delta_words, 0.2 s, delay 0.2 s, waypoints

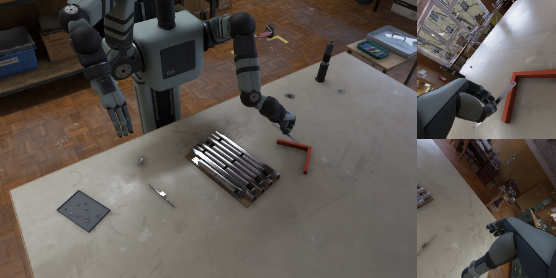R -219 564 624, 0 100 0, 55 0 -84, 81, tips 13 -10 103, 18 89 104, 3 89 105, -11 90 102. L 299 861 894, 7 100 5, -77 8 -63, 3, tips 13 -33 103, 19 -49 105, 5 -49 104, -9 -36 47. Base. Camera 939, 1 71 70, 100 -1 0

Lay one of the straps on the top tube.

R right 1 away 1 L left 34 up 1 near 51 cw 29 close 3t501490496i499507497m500504498r500501501 B500500500
